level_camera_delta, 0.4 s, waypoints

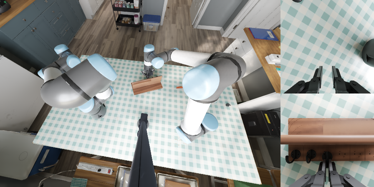R 75 758 544, 4 98 -17, -96 -1 -26, 5. L -487 705 477, 9 98 -15, 37 -17 -91, 22. Camera 842, 0 91 42, 100 0 0

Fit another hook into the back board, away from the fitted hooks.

R500510498500500500495 L417508490495433510500
